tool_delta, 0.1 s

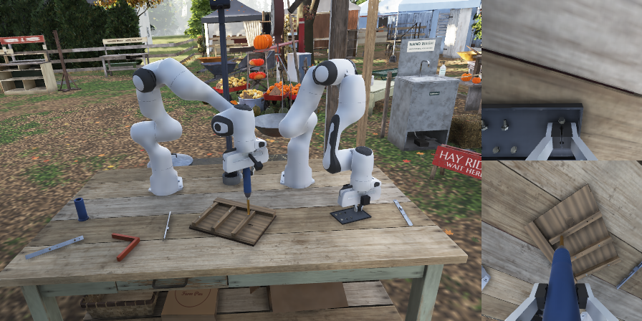R -5 561 1224, 1 100 0, -86 0 -51, 32. L 490 782 1273, 0 100 0, 95 0 30, 2. Camera 798, -2 38 93, 100 5 0

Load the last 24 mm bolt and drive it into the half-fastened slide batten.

R499501503500500500469 L500497484501502499498
